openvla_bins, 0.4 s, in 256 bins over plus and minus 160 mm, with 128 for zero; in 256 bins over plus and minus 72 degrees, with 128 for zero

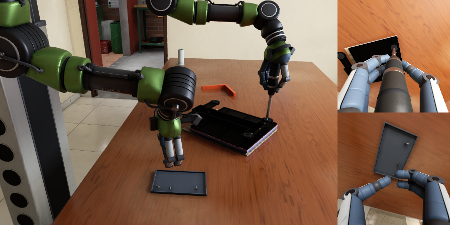R 0 128 740, 2 91 42, 32 39 -86, 10, tips 0 -14 130, 12 13 131, -12 13 131. L 353 -89 959, 0 91 42, 48 36 -80, 20, tips 0 21 145, 12 -16 146, -12 -15 145. Base. Camera 511, -2 -91 -42

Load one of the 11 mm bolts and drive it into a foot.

128 128 128 128 128 128 20 128 128 128 128 128 128 128 128 128 128 130 129 128 128 128 10 128 128 128 128 128 128 128 128 128 128 128 128
